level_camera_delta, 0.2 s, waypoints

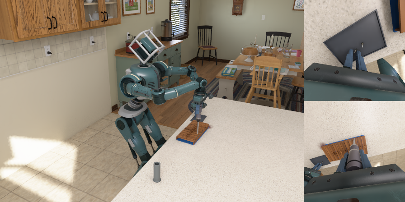R 319 747 1592, 0 100 1, -54 0 -84, 32. L 381 969 1968, -1 100 0, -94 0 -34, 11. Base. Camera 985, 0 39 92, 100 0 0

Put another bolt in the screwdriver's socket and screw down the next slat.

R500499500500500500468 L500502500 B500500500
